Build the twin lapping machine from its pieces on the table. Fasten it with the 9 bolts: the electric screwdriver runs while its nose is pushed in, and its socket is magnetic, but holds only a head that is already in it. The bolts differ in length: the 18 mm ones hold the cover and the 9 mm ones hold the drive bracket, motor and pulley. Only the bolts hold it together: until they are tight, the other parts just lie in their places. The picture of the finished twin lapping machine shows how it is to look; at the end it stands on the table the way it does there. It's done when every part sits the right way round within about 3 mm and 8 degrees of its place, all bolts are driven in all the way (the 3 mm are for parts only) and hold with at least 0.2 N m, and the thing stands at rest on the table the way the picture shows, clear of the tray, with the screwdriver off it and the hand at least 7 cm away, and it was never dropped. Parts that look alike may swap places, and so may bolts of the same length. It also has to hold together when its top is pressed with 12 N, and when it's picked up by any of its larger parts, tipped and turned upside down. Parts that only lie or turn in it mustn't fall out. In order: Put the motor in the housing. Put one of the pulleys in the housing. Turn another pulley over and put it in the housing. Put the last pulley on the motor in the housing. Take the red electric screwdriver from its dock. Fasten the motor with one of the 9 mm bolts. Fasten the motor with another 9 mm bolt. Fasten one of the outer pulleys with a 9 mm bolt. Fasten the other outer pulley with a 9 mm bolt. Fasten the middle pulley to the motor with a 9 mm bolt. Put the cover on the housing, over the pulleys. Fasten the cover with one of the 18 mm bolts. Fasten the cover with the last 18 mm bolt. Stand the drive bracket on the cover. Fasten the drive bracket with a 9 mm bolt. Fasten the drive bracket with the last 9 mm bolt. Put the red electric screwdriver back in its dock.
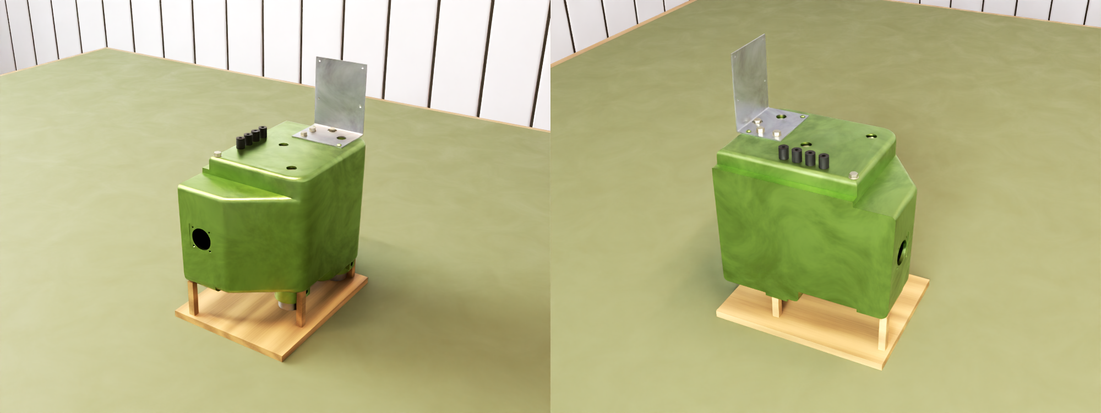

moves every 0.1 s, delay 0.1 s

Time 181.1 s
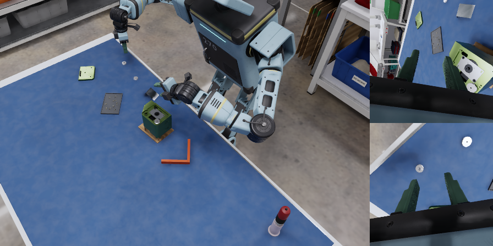C551 R418801622500600500526499403046e463749684 L473766513439550561543586473047e575753447

R488541516500506501500e509516499 L503483510511504514497
R490538515500505500503 L503483511511505514500
R491528511500504501500 L503483510511505514500
R494519507500502501496 L504483510511504514500
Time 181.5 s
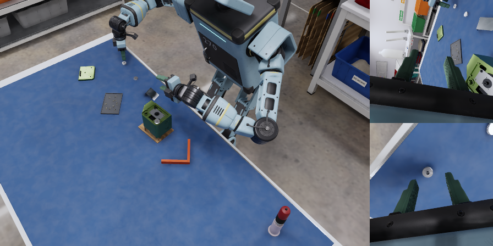C551 R414817628500600499518499402049e467755684 L474759517435530570525595483047e579760449

R497509503500501500500 L505483509510504513500
L504485508509504512508
L502489505507503509500
L502494503504502506500
